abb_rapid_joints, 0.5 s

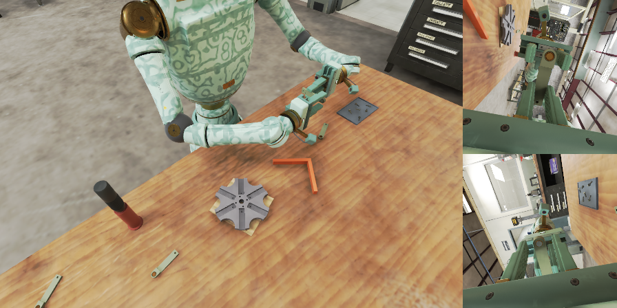R joints 47 14 -52 81 134 -51 23, 502 105 190, 2 100 0, -1 0 -100, 38. L joints 24 32 -17 96 146 -86 -144, 452 119 190, 0 -100 0, 0 0 100, 17. Torso joints 295. Base. Camera 817 -473 712, -51 34 -79, 63 77 -7
T_ROB_R: MoveAbsJ [47.3,14.2,-51.5,80.6,134.1,-50.7,23.0], vmax, fine, tool0;
T_ROB_R: g_MoveTo 38.0;
T_ROB_L: MoveAbsJ [24.0,31.9,-16.8,96.2,146.4,-85.9,-143.8], vmax, fine, tool0;
T_ROB_L: g_MoveTo 16.9;
Set_torso [294.7];
Set_base [0.0,0.0,0.0];

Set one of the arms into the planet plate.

T_ROB_R: MoveAbsJ [47.2,14.3,-51.5,80.7,134.1,-50.7,23.0], vmax, fine, tool0;
T_ROB_R: g_MoveTo 0.0;
T_ROB_L: MoveAbsJ [24.0,31.9,-16.9,96.1,146.4,-85.8,-143.7], vmax, fine, tool0;
T_ROB_L: g_MoveTo 0.0;
